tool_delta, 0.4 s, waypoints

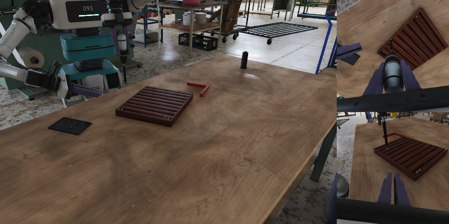R -327 468 1051, 78 45 43, 39 19 -90, 7. L -203 300 1134, 17 94 -30, 87 0 50, 37. Base. Camera 559, 0 47 88, 100 0 0

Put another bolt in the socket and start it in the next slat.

R470515459488462524501 L519560522500500500463 B500500500
